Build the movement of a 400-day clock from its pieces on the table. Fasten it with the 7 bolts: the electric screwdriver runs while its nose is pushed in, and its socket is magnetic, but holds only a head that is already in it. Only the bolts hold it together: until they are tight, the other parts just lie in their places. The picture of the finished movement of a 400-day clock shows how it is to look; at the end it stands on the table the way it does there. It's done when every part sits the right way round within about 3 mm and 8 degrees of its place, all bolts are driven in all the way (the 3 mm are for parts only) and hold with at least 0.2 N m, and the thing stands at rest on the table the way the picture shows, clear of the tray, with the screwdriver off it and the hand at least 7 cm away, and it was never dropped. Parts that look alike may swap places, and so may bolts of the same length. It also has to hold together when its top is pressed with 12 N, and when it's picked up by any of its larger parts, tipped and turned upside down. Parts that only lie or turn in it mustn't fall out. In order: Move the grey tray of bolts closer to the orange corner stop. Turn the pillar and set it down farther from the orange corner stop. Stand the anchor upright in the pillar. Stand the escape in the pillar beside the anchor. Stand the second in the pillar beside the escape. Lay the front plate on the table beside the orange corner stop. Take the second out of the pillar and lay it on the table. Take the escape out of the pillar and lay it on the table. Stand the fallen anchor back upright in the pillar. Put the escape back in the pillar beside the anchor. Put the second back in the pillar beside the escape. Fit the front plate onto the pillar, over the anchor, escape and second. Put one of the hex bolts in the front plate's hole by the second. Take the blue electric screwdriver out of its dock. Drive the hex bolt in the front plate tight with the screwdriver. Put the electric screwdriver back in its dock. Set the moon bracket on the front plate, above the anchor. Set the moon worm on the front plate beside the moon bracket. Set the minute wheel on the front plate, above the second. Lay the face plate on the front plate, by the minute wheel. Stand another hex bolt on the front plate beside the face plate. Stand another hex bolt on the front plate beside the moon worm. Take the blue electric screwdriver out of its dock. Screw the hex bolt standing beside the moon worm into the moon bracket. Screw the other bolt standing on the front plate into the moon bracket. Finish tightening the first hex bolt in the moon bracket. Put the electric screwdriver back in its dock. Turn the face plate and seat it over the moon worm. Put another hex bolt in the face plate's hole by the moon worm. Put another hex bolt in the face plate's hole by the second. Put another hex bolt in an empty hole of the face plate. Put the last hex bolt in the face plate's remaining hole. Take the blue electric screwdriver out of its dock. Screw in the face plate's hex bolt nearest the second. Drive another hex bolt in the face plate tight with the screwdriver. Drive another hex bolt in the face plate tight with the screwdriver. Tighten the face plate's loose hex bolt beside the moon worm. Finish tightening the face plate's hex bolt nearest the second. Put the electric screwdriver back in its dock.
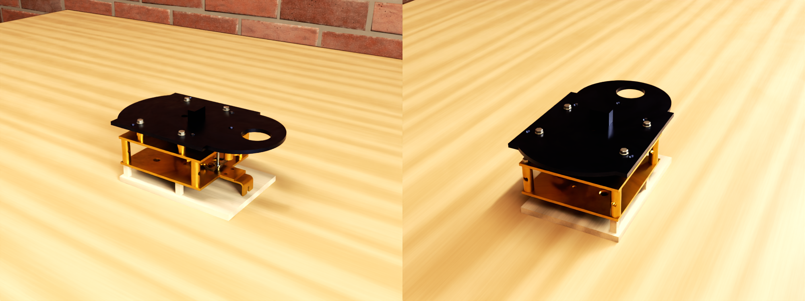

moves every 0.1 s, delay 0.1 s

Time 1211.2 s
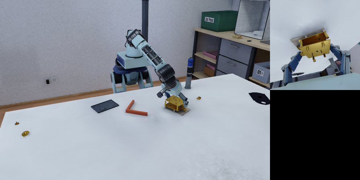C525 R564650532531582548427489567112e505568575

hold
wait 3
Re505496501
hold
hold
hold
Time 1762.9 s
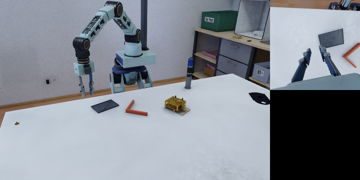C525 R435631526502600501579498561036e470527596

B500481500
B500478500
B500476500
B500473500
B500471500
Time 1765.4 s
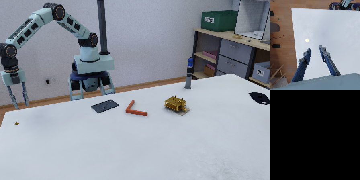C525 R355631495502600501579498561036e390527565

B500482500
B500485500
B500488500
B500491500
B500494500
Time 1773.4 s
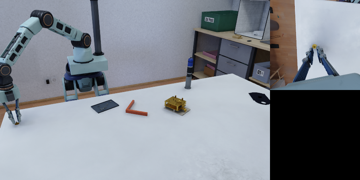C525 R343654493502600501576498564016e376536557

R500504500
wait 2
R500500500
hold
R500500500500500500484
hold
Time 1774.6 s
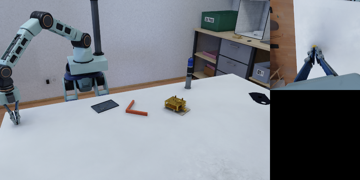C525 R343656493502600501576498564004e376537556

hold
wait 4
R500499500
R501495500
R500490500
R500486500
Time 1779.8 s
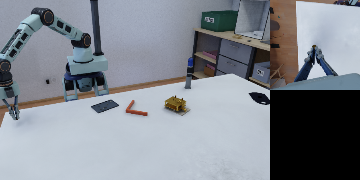C525 R345649494502600501577498564004e377533559

R533494500
R543493501
R549492502501501500500
R552491503501501499500
R552490502
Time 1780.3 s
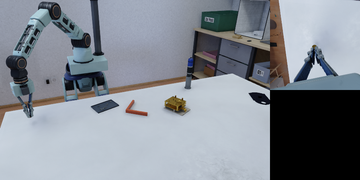C525 R366645494501600501577498564004e388525560

R550491502
R552491502501501499500
R553491502
R551491502
R551491502500501500500
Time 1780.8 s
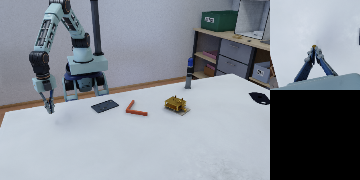C525 R394640496502600502578497563004e402519563

R551492503
R553491503501501499500
R552491502
R552491502
R553491502
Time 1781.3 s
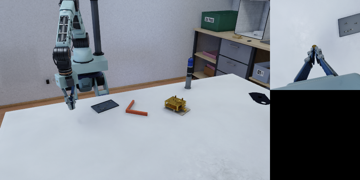C525 R420636497502600502579497562004e415516566

R552491502500501499500
R550492502
R552491502
R550491503
R547491502500501500500
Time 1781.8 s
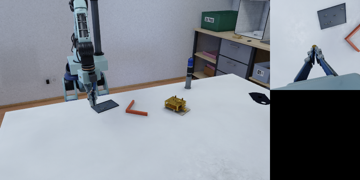C525 R451630498503600502579496561004e427516568

R539493502
R529495501
R518497501500500499500
R508498501
R502499500
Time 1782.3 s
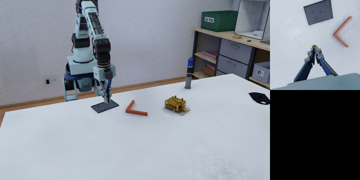C525 R467627499503600503580496560004e435518569

hold
hold
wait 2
B500503500
B500506500
B500510500
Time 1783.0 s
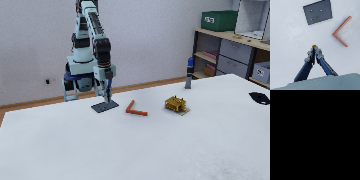C525 R468627499504600503580496560004e435518569

B500513500
B500516500
B500519500
B500521500
B500524500
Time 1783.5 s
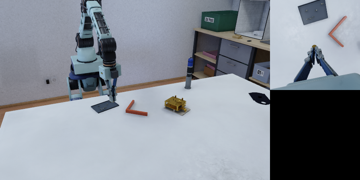C525 R474627502504600503580496560004e442518572

B500527500
B500530500
B500531500
B500533500
R500500500 B500534501
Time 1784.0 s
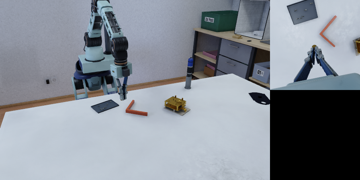C525 R489627508503600503580496560004e456518577

B500537501
B500538500
B500538500
B500538500
B500538500
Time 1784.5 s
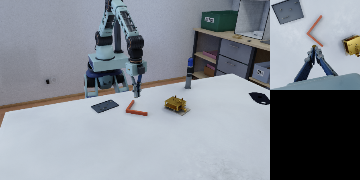C525 R508627515503600503580496560004e475518585

B500538500
B500539500
B500538500
B500537500
B500536500
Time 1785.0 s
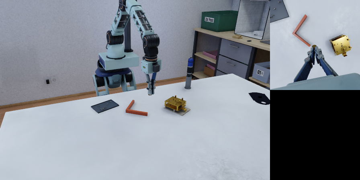C525 R528627522503600503580496560004e495518592

B500535500
B500533501
B500532501
B500529500
B500527500
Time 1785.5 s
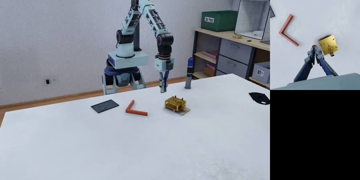C525 R546627529503600503580496560004e513518599

B500524500
B500521500
B500519500
B500516500
B500513500
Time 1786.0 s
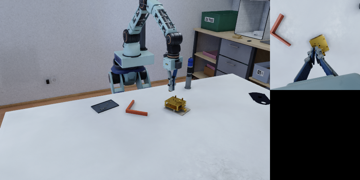C525 R556627533503600503580496560004e525518604

B500510500
B500507500
hold
hold
hold
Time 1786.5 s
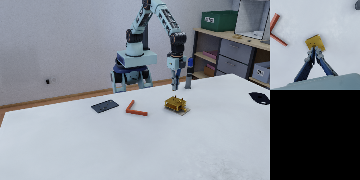C525 R562627536503600503580496560004e529518605

hold
hold
hold
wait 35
R500502500
R500505500
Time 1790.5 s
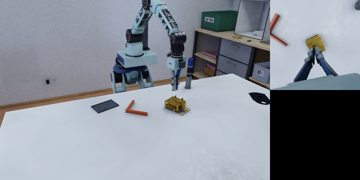C525 R562627535503600503580496560004e529518605

R500510500
R500516500
R501520500
R501521500499500500500
R501518500
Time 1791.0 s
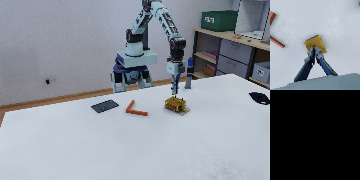C525 R562634536503600503580496560004e530521603

R500513501
R500506500
R500502500
hold
R500500500
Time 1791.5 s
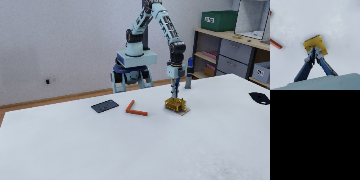C525 R562640536503600502580496560004e531523601

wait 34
R500501500
R500502500
R500502500
R500502500
hold
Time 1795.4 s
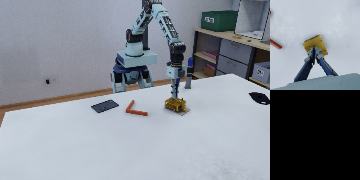C525 R562640536503600502580496560004e531523601

hold
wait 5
R500500500501500499500
hold
hold
R500500500
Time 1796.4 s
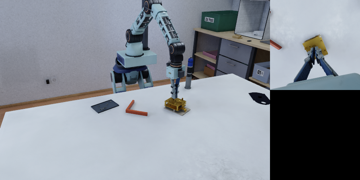C525 R562641535504600503580495560004e530524601

hold
hold
hold
R500500501499500501500
R501500501498500502500
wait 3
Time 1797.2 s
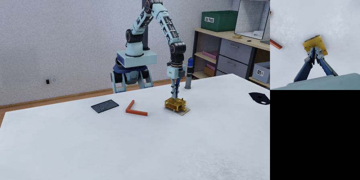C525 R562641536502600501580498560004e532523602

hold
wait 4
R499500500500500499500
hold
hold
hold
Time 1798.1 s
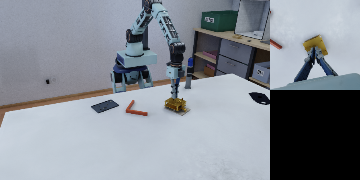C525 R562641536503600501580497560004e531523602

hold
hold
hold
R500502500
R500504500
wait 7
R500502500
R500499500
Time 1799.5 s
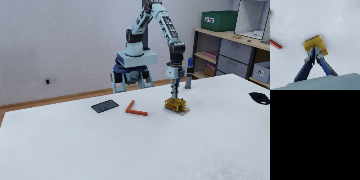C525 R562641536503600501580497560004e531523602

R500498500
hold
hold
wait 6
R499500501499500499500
hold
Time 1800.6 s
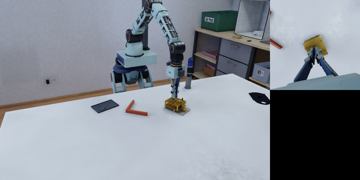C525 R562640536503600501580497560004e531523602

hold
R501500500
hold
hold
hold
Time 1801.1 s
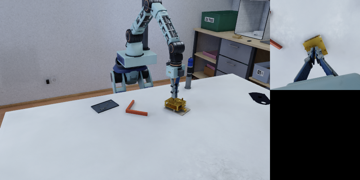C525 R562640536504600500580497560004e530522602

hold
R500501500
R500503500
R500504500
R500503500
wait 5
R500502500
R500500500
R500498500
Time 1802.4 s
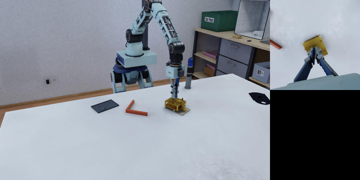C525 R562641536504600500580497560004e531523602

hold
hold
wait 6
R499499500
hold
hold
